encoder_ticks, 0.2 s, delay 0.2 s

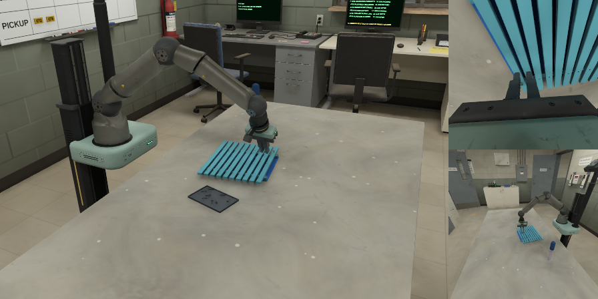R joints 0 48 10 78 20 52 -93, 659 159 66, 1 41 -91, -100 5 1, 11. Torso joints 432. Base. Camera 1154 -1168 725, -41 81 -42, 90 44 -2
2047,2595,2164,2939,2279,2642,996,11,432,0,0,2048

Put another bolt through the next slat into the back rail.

1974,2547,2032,2989,2195,2638,1147,11,432,0,0,2048
